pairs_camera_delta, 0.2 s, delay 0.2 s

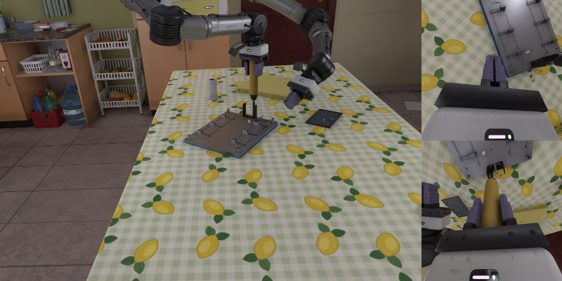R 161 -255 1268, 7 88 47, -75 -26 60, 31. L 276 -129 1193, -65 76 -2, -48 -39 79, 2. Base. Camera 571, -6 -88 -47

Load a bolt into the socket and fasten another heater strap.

R: position x=-1 y=-1 z=+0 rotation rx=+0.1 ry=-0.1 rz=+0.2 grip=-31 | L: position x=+0 y=+0 z=+1 grip=-1
